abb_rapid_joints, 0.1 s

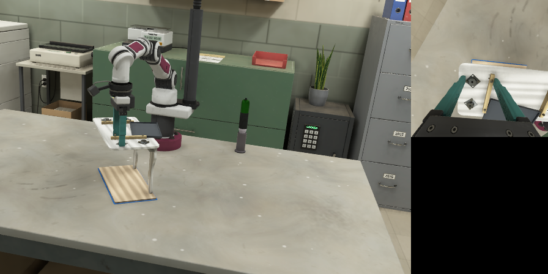R joints -1 55 39 -33 105 -157, 543 10 204, -1 0 -100, -82 -57 1, 65. Camera 1778 473 669, -94 -15 -32, -19 98 9
MoveAbsJ [-1.0,55.2,38.7,-32.7,104.6,-156.6], vmax, fine, tool0;
g_MoveTo 65.4;

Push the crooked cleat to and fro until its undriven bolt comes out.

MoveAbsJ [-1.3,55.1,38.9,-32.6,103.9,-156.5], vmax, fine, tool0;
g_MoveTo 79.4;
